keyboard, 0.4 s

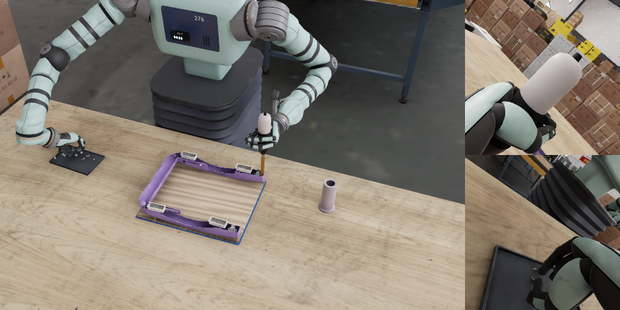R -501 1120 1334, 8 99 12, 80 -14 58, 1, tips 15 29 90, 15 50 92, 5 36 62. L 52 946 1188, -92 -1 -39, -39 -4 92, 0, tips 12 -32 102, 17 -37 103, 3 -36 101. Base. Camera 1132, 0 64 77, 100 -1 0

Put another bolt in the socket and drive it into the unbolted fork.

R> f9 w2 x1 L> a8 r12 w3
